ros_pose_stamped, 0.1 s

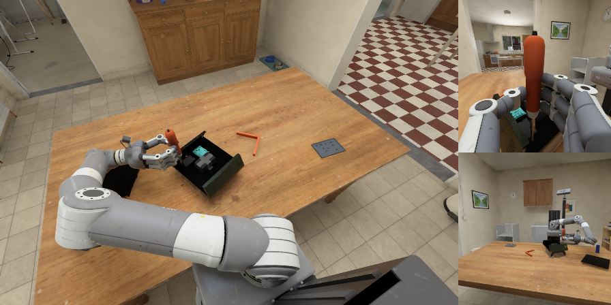R 524 125 208, -25 -97 3, -97 24 -6, 23, tips 0 -26 175, 30 19 178, 0 20 178, -30 21 178. Base. Camera 8 125 782, 56 -26 -79, -42 -91 0
pose: {position: {x: 0.5241, y: 0.1247, z: 0.2079}, orientation: {x: 0.410, y: -0.562, z: 0.459, w: 0.553}}
gripper: {position: 0.0227}
thumb: {thumb_x: 0.0000, thumb_y: -0.0259, thumb_z: 0.1753}
index: {index_x: 0.0303, index_y: 0.0194, index_z: 0.1777}
middle: {middle_x: 0.0000, middle_y: 0.0201, middle_z: 0.1777}
ring: {ring_x: -0.0303, ring_y: 0.0211, ring_z: 0.1775}
base: {forward: 0.0000, left: 0.0000, turn_left: 0.000}

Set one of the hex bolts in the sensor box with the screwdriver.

pose: {position: {x: 0.5242, y: 0.1250, z: 0.2098}, orientation: {x: 0.411, y: -0.562, z: 0.457, w: 0.553}}
gripper: {position: 0.0079}
thumb: {thumb_x: 0.0000, thumb_y: -0.0036, thumb_z: 0.1669}
index: {index_x: 0.0303, index_y: 0.0073, index_z: 0.1737}
middle: {middle_x: 0.0000, middle_y: 0.0063, middle_z: 0.1725}
ring: {ring_x: -0.0303, ring_y: 0.0102, ring_z: 0.1743}
base: {forward: 0.0003, left: 0.0000, turn_left: 0.000}
